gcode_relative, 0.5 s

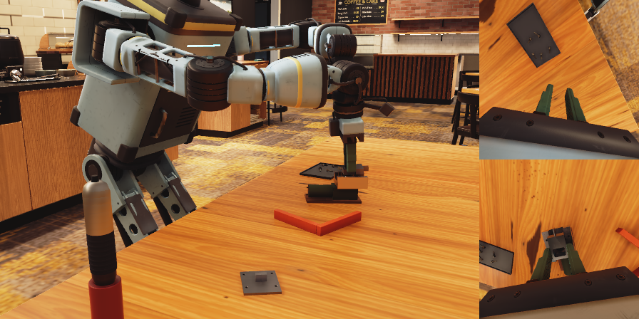R 623 -82 91, 2 16 -99, 44 -89 -13, 29. L 486 268 153, 0 -1 -100, -67 74 -1, 25. Base. Camera 920 -1163 369, -47 85 -24, 88 48 -1

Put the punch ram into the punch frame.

T1 G91 G1 X0.5 Y0.5 Z-2.7 A0.5 B-0.1 C0.0 S0.0
